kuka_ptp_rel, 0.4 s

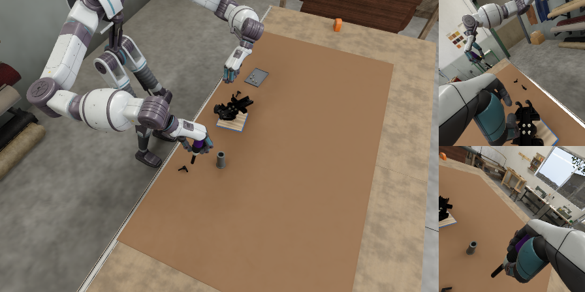R joints 68 73 -39 88 89 -65 -17, 719 -558 1093, 1 0 -100, 91 42 1, 25, tips 21 38 152, 33 83 154, 9 83 153. L joints 76 24 -54 94 87 -79 -40, 664 -73 1018, -2 -7 -100, 12 99 -7, 9, tips 24 -37 133, 26 -79 135, 9 -54 93. Torso joints 510. Base. Camera 1089 -1141 2033, -25 54 -80, 91 42 0

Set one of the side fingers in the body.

R: GRIP(9.9)
L: GRIP(9.4)
SET_base({forward 0.0, left -56.4, turn_left -0.08})
